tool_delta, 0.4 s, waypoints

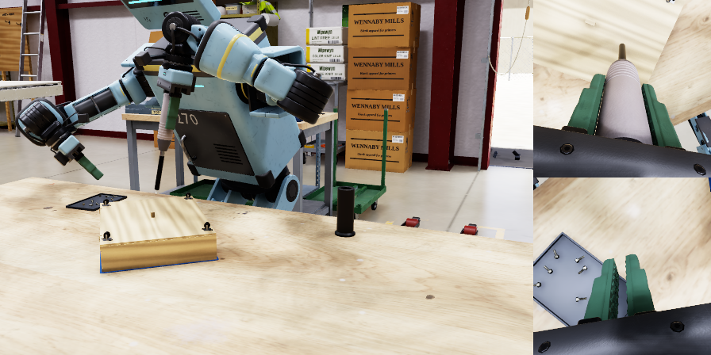R -463 315 1426, 66 75 10, 41 -24 -88, 9. L -226 148 1217, -20 98 -1, -43 -8 90, 34. Base. Camera 1168, 0 22 97, 100 1 0

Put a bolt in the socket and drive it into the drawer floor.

R493486502520486455501 L568529513506492477467 B500500500
